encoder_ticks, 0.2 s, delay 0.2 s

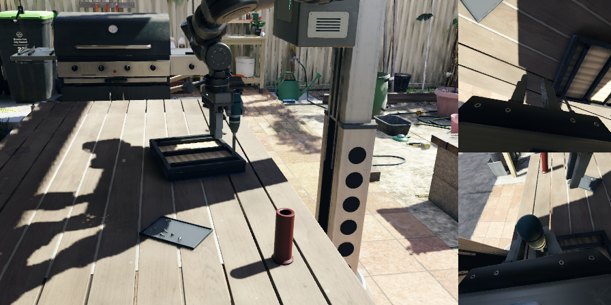R joints 63 15 -100 113 -33 -13 -120, 296 107 195, -24 73 -64, 95 31 0, 36. L joints 85 44 -113 129 -71 -19 7, 368 281 181, 0 0 -100, 25 -97 0, 28. Torso joints 856. Base. Camera 453 1439 543, -10 -93 -34, -99 10 2
2761,2223,908,3334,1667,1903,685,36,3018,2545,760,3515,1242,1833,2130,28,856,0,0,2048

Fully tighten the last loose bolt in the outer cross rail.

2763,2227,914,3351,1667,1887,698,0,3018,2544,760,3517,1241,1832,2133,28,856,0,0,2048
